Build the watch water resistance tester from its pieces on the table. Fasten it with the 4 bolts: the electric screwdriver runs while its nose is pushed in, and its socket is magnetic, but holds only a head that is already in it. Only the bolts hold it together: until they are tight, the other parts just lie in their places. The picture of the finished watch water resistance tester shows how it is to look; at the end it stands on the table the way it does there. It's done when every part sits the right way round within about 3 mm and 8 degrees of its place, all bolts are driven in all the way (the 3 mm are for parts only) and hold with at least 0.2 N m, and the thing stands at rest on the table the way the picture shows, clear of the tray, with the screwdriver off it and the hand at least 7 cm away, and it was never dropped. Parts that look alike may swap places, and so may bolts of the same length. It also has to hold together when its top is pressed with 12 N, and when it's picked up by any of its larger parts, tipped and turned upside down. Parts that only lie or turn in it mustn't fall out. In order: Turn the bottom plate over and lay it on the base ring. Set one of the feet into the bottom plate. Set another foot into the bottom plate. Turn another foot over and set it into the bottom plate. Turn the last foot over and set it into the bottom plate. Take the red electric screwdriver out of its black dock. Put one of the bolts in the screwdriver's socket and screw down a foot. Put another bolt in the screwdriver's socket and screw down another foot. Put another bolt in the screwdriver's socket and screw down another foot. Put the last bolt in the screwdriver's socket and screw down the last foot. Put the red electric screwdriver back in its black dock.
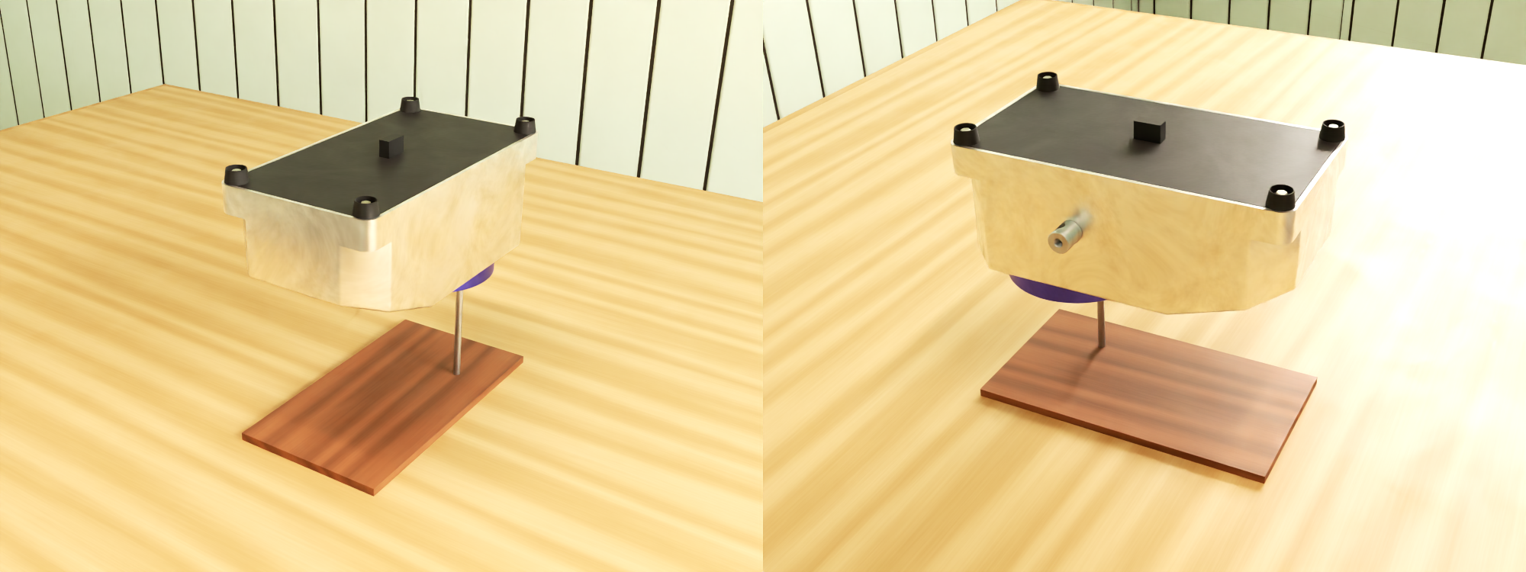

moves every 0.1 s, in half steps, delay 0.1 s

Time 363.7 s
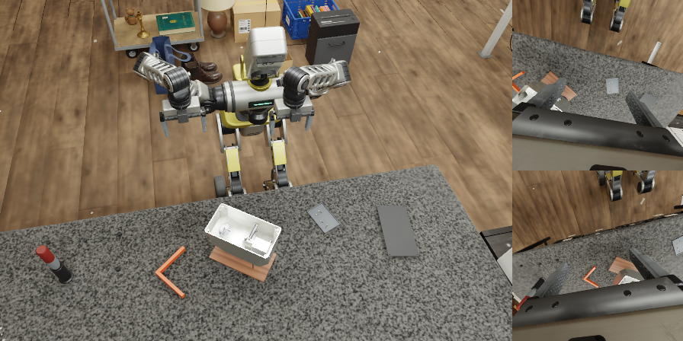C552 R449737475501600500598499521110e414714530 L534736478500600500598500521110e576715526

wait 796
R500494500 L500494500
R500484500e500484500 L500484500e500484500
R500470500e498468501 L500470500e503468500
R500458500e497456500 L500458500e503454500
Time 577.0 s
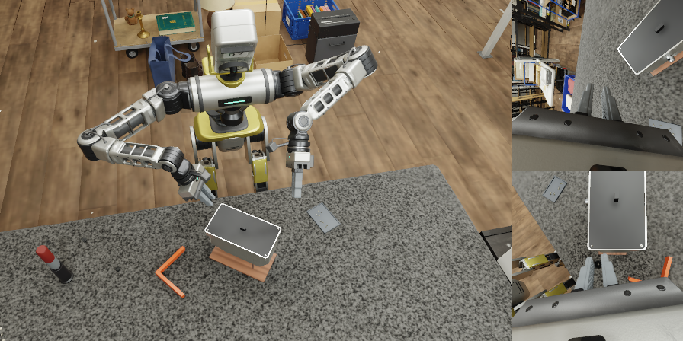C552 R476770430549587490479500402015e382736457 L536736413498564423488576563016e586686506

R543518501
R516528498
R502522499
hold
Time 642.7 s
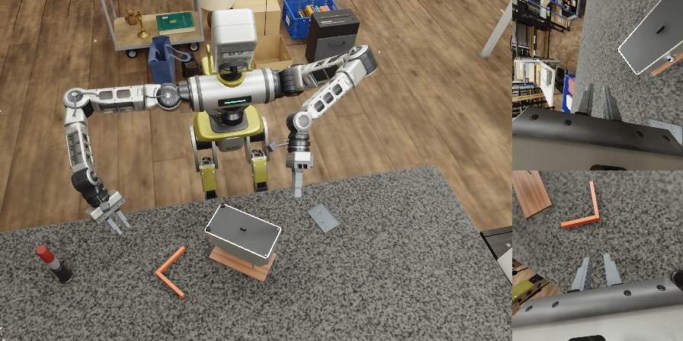C552 R392795415540586469438500421023e357728501 L536736413498564423488576563016e587686506

R402542511500502500500
R402544511500502500500
R403548513501504502500
R408554512
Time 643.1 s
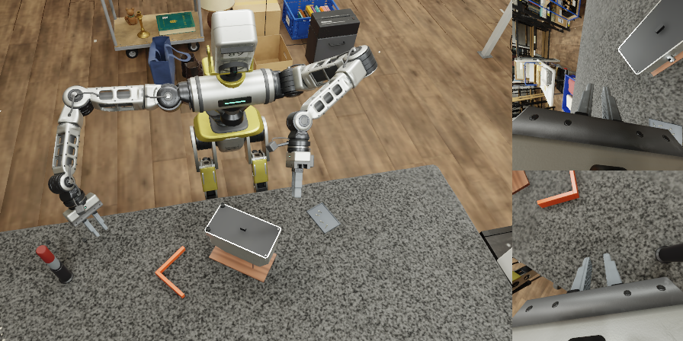C552 R371804417540586469437501422023e357730501 L536736413498564423488576563016e586686506

R418556509
R434556508
R462550505
R485542503
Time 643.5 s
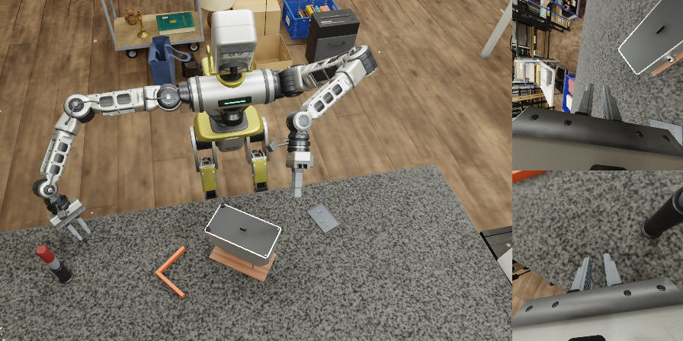C552 R355816419539586468436501423023e358735496 L536736413498564423488576563016e586686506

R497526500
hold
hold
R500498500500502500500
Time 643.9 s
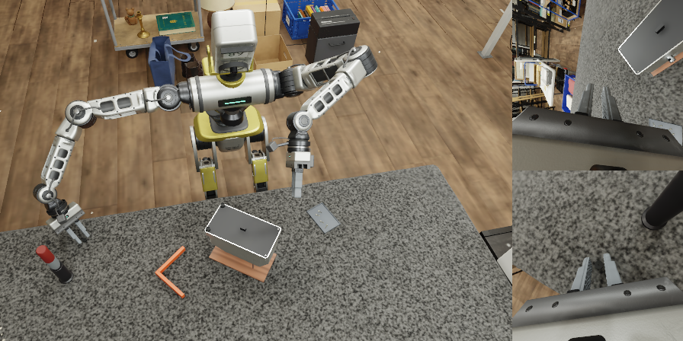C552 R354820419539586468436501423023e359737494 L536736413498564423488576563016e586686506

hold
hold
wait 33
R500502500
R500508503498498501500
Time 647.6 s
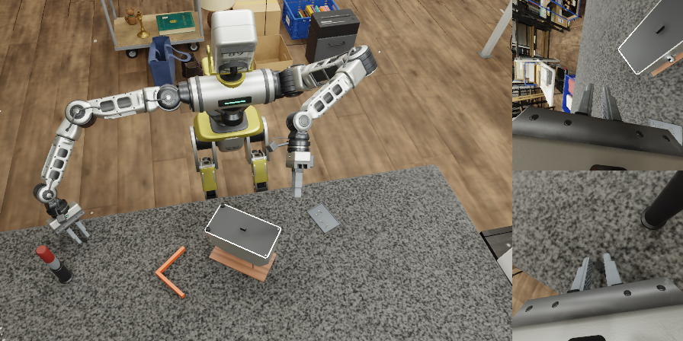C552 R354820419539586468436501423023e359737494 L536736413498564423488576563016e586686506

R498514504500498503500
R500516503
R498514501
R500510500
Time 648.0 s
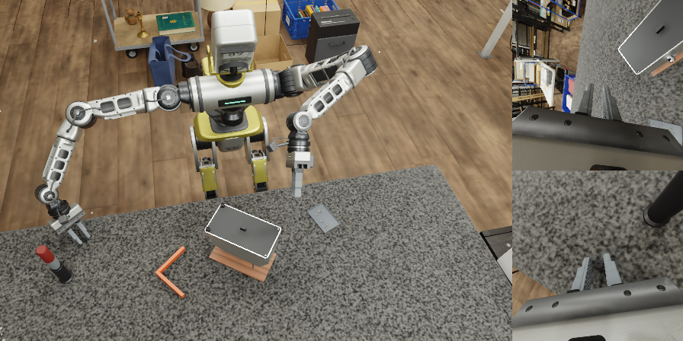C552 R354823420538587468436500423023e359738494 L536736413498564423488576563016e586686506

R500508500
R500506500
R498504501500500500488
hold
